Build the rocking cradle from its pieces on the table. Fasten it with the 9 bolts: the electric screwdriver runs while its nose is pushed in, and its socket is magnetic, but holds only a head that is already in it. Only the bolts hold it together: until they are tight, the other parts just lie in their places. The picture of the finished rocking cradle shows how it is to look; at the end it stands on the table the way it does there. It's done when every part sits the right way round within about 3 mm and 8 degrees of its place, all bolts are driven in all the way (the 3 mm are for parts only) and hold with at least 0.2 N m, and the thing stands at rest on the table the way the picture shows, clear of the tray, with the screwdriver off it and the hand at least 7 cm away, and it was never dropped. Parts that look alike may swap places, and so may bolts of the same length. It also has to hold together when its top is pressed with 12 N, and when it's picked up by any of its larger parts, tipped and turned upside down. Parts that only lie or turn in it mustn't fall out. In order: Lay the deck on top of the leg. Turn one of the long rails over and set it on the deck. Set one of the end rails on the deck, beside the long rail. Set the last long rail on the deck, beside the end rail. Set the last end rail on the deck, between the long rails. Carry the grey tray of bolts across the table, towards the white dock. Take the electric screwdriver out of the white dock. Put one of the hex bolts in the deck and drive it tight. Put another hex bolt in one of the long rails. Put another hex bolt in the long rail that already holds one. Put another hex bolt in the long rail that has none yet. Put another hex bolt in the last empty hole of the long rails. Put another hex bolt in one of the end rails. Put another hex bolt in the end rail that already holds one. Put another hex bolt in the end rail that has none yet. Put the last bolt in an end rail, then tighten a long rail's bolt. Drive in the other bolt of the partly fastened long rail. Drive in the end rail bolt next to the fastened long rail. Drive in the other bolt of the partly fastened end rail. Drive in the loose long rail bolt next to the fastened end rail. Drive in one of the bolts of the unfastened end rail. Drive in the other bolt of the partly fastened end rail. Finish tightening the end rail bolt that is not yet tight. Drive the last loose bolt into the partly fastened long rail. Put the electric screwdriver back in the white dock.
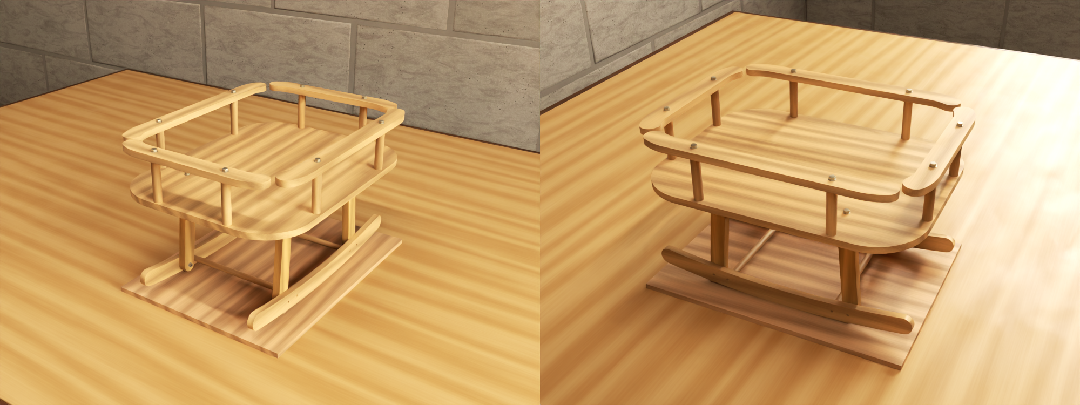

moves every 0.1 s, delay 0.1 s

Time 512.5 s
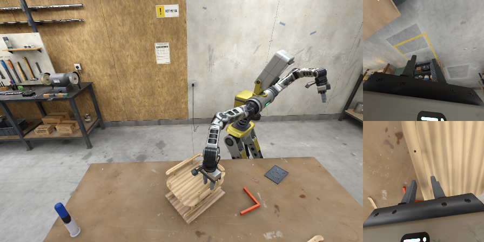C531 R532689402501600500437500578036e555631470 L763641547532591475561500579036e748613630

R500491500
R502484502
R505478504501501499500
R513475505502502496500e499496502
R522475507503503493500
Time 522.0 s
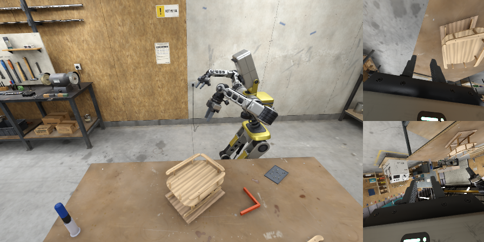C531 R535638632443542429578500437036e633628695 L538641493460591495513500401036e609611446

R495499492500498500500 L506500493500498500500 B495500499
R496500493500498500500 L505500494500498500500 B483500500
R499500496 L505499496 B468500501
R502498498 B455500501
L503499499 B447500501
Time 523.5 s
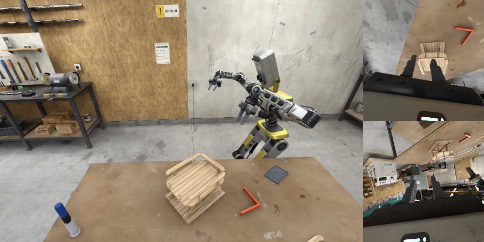C531 R561638614457542420588501453036e647636696 L591641477461591487532500405036e661615443

L506500494 B499500542
R502499507500502500500 L495500505500502500500 B499500525
R505499521500505500500 L484499513500505500500
R506500526500506500500e539469510 L479499516499506500500
R505500521500505500500 L482500513500505500500
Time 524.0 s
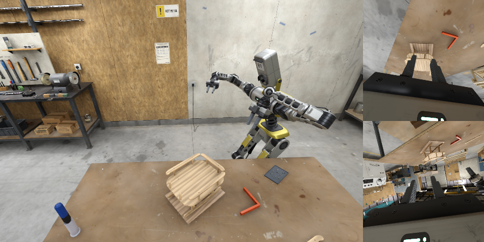C531 R558638603465542416592500461036e629638691 L600641470462591484540501408036e679616442

R504500511500503500500 L491501507
L497500502500501500500
R500501501 L499500501
hold
hold
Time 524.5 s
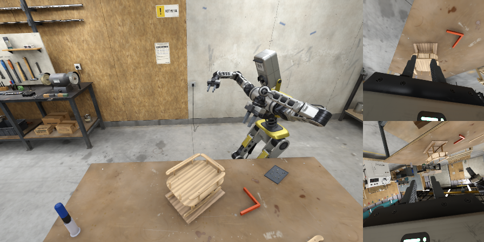C531 R559638608461542418590500457036e639631692 L596641473462591485536500407036e674613444

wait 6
R500501500 L500501500
R500505500e500505500 L500505500
R500511500e500512500 L500511500
R500518500e500518500 L500517500e500518500
R500522500e500523500 L500522500e500522500
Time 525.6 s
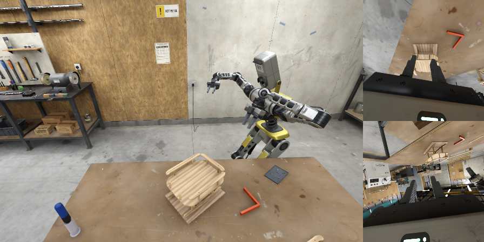C531 R559642608461542418591500458036e639634692 L596645473462591485536500407036e674616443

R500526500e500528500 L500527500e500527500
R500531500e500531500 L500530500e500531501
R500533500e500533499 L500532500e500533502
R500533500e500534499 L500533500e500535503
R500532500e501534498 L500533500e501536504
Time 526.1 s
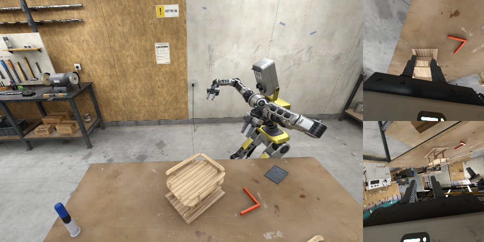C531 R559658608461542418590501457036e639649693 L596661473462591485536500407036e674631442

R500531500e501532498 L500531500e502534506
R500528500e501528497 L500527500e502531508
R500523500e501524497 L499523500e502527509
R500518500e501518497 L499517500e503522509
R500511500e502512497 L500511501e503516509
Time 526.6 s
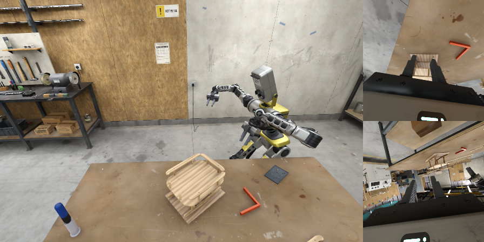C531 R559673608461542418591501458036e639665693 L596677473461591486536501407036e674647441

R500505500 Le503509508
R500501500e501502498
hold
L500500499
hold
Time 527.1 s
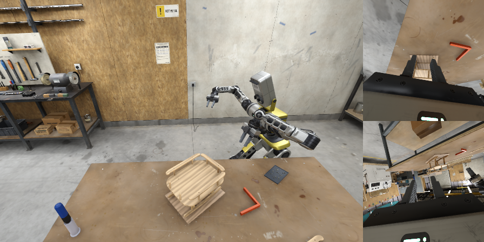C531 R559675608461542418591500458036e639669692 L596678473462591486536501407036e674651443

hold
hold
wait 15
L500500499500499501500
L498499494501498504500
L495496487502496508500
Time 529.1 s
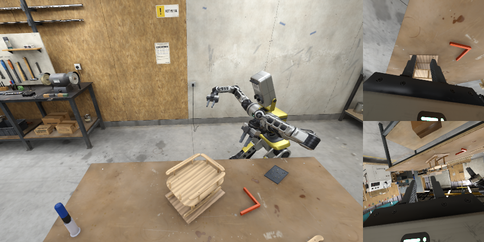C531 R559675608461542418591500457036e639668692 L596678473461591485537501407036e674651443

L490493478503493513500
L487489469503490519500
L487486460503487523500
L489483454503486526500
L493480451501487527500
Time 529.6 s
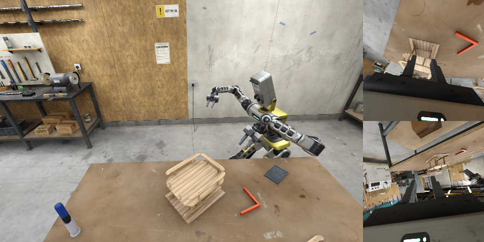C531 R559675608461542418591500458036e639668692 L590674459439578483548518414036e682662440

L499479451498487527500
L504478451495488526500
L509477451492489526504
L513476452489490526500e521537506
Re501500500 L516476454486491525500
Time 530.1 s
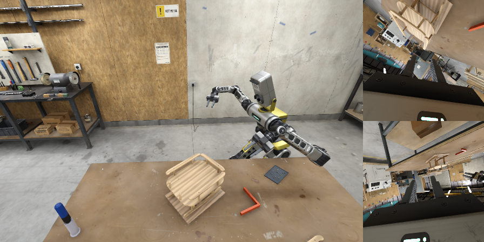C531 R559675608461542418591500458036e639668692 L589662432415538463551542425038e696680439

L520478456483492524500e519538511
L525481460480494522500
L528486462477496518500
L529492463475496513500e515530516
L529501464475497507500
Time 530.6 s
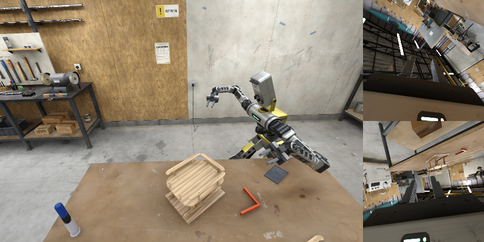C531 R559675608461542418591500457036e639668692 L600651407415485449543536417040e706699445

L526510466477498500500
L522513472484499496500
L517514479490500494500
L514514482492500493500
L514519481494500490500
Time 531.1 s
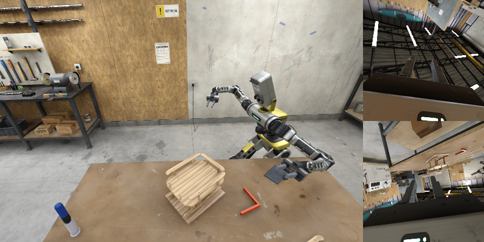C531 R559675608461542418591500457036e639668692 L613656390416467456545506411040e718697451

L514524480497500487500
L514527479500500485500e507470502
L516533477502500483500
L521540474505500480500
L523542473508500478500e494464499
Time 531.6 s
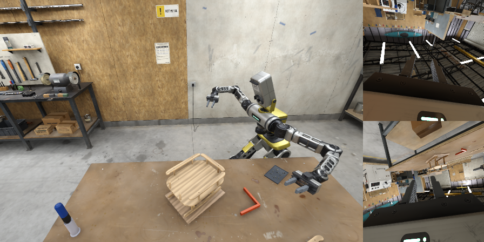C531 R559675608461542418591500458036e639669692 L621669379410487458543489411040e723679452

L524542474510500478500
R500500500 L525544477512499478500
L528545479513499477500
L530544481515498477500
L533543483516497478500
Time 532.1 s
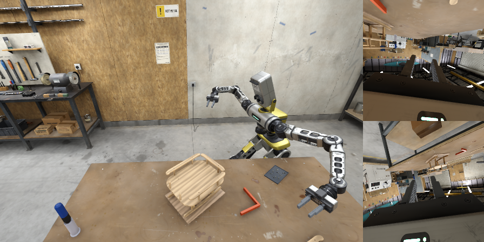C531 R559675608461542418590500457036e639669692 L635693365414532460538488408040e715662450

L533541487516497479500
L531538490514497481500
L524535493511497486500
L517533495508497490500
L508529497504498494500
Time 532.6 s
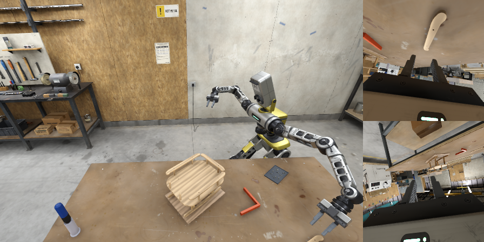C531 R559675608461542418590500457036e639669692 L652714358435570470540499409040e702663443

L502523498
L500516499500500499500
L500510500
L500504500
hold
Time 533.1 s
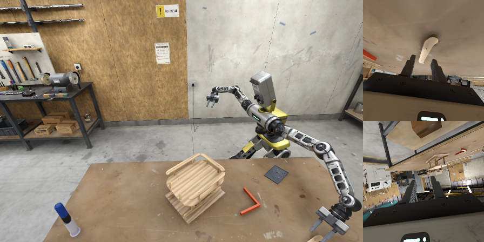C531 R559675608461542418591500457036e639669692 L654726357440575472542500409040e699668441

hold
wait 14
L500501500
L500505499
L500508498
L501511499
